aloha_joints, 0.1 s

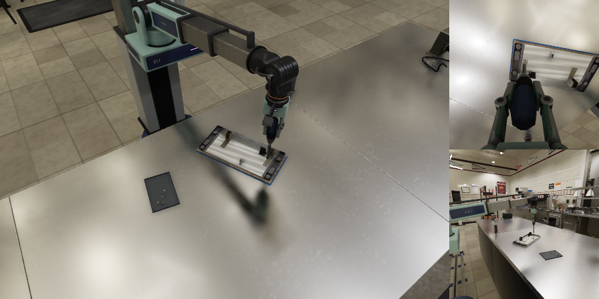R joints -3 98 175 175 0 -98 55, 852 41 953, 1 -1 -100, -79 -61 0, 30. Torso joints 580. Base. Camera 1359 -471 1647, -56 36 -74, 55 84 -1
[-0.051, 1.708, 0.175, 0.175, -0.003, -1.705, 0.960, 0.31, 0.580, 0.000, 0.000, 0.000]

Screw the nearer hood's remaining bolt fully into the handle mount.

[-0.049, 1.708, 0.176, 0.176, -0.003, -1.705, 1.045, 0.01, 0.580, 0.000, 0.000, 0.000]
